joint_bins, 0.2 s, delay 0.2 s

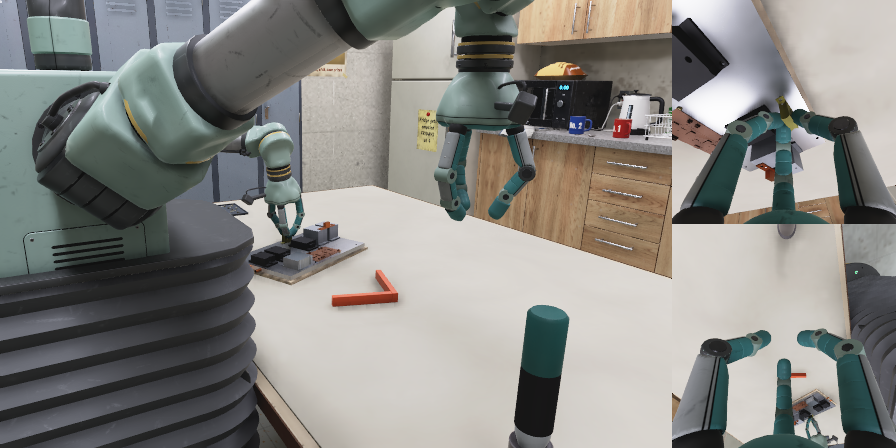R joints 139 53 -124 112 -95 106 66, 416 -300 284, 0 0 -100, -64 77 0, 36, tips 0 -26 146, 22 13 146, -23 13 146. L joints 71 64 -76 101 -141 100 121, 507 420 50, 19 10 -98, -43 90 1, 7, tips 0 19 147, 7 -4 147, -5 -4 147. Torso joints 285. Base. Camera -8 -716 421, 48 83 -27, 87 -50 1

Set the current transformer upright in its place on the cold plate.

128 128 128 128 128 128 128 64 128 128 128 128 128 128 128 128 128 127 128 128 128 127 127 130 0 128 128 128 128 128 128 128 128 128 128 128 128 128
